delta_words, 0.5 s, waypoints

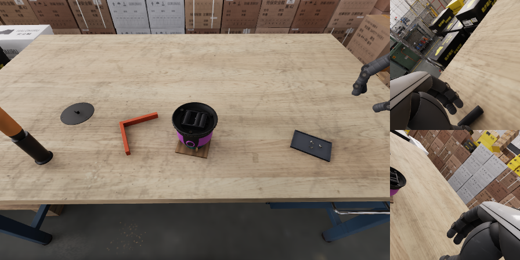R 346 245 290, -9 98 19, -41 -21 89, 29, tips 15 25 124, 24 69 125, 6 69 125. L -719 467 267, 0 100 -1, 96 -1 -29, 30, tips 15 -24 124, 24 -69 125, 7 -69 125. Base. Head 0 50. Camera 499, 0 77 64, 100 0 0

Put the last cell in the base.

R right 0 open 1t500500500i500499500m500499500 L right 2 down 13 away 9 tipaway 0 open 1t500500500i500500500m500500500 B500500500
